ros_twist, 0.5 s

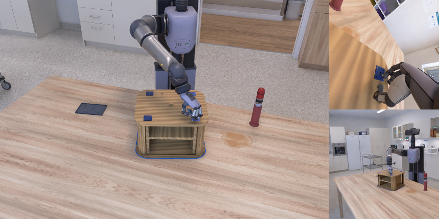R 652 -52 191, 8 -17 -98, 66 75 -7, 10, tips 15 23 90, 15 56 91, 6 37 62, -8 34 55. Base. Camera 1640 -278 912, -82 10 -56, 11 99 1

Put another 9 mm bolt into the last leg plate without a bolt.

twist: {linear: {x: -0.009, y: 0.006, z: 0.002}, angular: {x: 0.00, y: 0.00, z: 0.00}}
gripper: {position: 0.011}
thumb: {thumb_x: 0.000, thumb_y: 0.000, thumb_z: 0.000}
index: {index_x: 0.000, index_y: 0.000, index_z: 0.000}
middle: {middle_x: 0.000, middle_y: 0.000, middle_z: 0.000}
ring: {ring_x: 0.000, ring_y: 0.000, ring_z: 0.000}
cmd_vel: {linear: {x: 0.000, y: 0.000}, angular: {z: 0.000}}
